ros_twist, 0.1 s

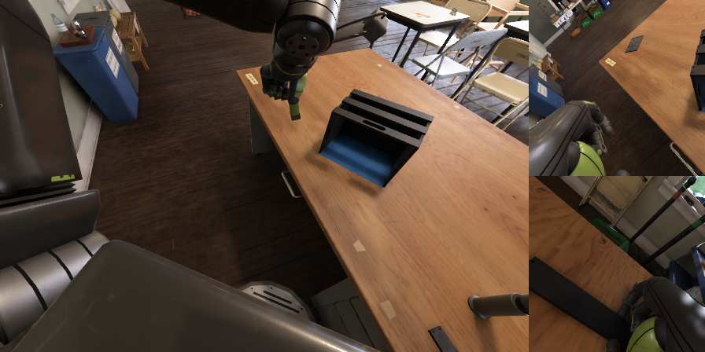R 283 -735 -4, -1 1 -100, -76 -65 0, 16, tips 17 25 107, 17 67 108, 6 45 63, -10 42 56, -22 42 51. L 468 104 326, 3 -4 -100, -86 -51 -1, 29, tips 16 -17 107, 16 -77 107, 6 -44 74, -10 -41 66, -21 -39 60. Base. Camera 90 23 590, 56 21 -80, 35 -94 0

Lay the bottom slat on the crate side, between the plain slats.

right_twist: {linear: {x: 0.046, y: -0.006, z: 0.079}, angular: {x: 0.00, y: 0.00, z: 0.00}}
right_gripper: {position: 0.001}
right_thumb: {thumb_x: 0.000, thumb_y: 0.000, thumb_z: 0.000}
right_index: {index_x: 0.000, index_y: 0.000, index_z: 0.000}
right_middle: {middle_x: 0.000, middle_y: 0.000, middle_z: 0.000}
right_ring: {ring_x: 0.000, ring_y: 0.000, ring_z: 0.000}
right_little: {little_x: 0.000, little_y: 0.000, little_z: 0.000}
left_twist: {linear: {x: 0.000, y: -0.005, z: 0.000}, angular: {x: 0.00, y: 0.00, z: 0.00}}
left_gripper: {position: 0.029}
left_thumb: {thumb_x: 0.000, thumb_y: 0.000, thumb_z: 0.000}
left_index: {index_x: 0.000, index_y: 0.000, index_z: 0.000}
left_middle: {middle_x: 0.000, middle_y: 0.000, middle_z: 0.000}
left_ring: {ring_x: 0.000, ring_y: 0.000, ring_z: 0.000}
left_little: {little_x: 0.000, little_y: 0.000, little_z: 0.000}
cmd_vel: {linear: {x: 0.000, y: 0.000}, angular: {z: 0.00}}
